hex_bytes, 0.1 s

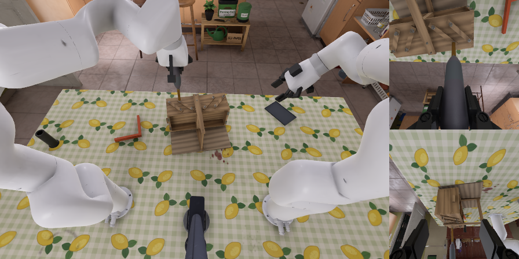R 353 542 556, -57 82 2, -3 0 -100, 75. L -73 441 577, 1 94 35, -100 0 1, 31. Camera 796, 0 83 55, 100 0 0

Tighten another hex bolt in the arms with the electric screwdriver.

80080080080080080028C804802803800800800FCC
